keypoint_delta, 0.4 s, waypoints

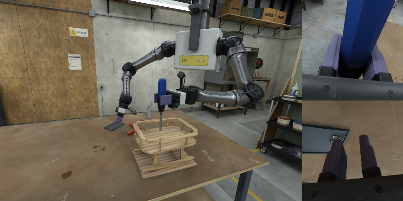R -235 430 1018, -29 94 -18, 7 -17 -98, 22. L 39 141 569, -85 1 -53, -53 0 85, 32. Base. Camera 519, 1 25 97, 100 -3 0

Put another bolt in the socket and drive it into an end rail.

R463548524439470513448482513 L500499500506500490494500509 B500500500
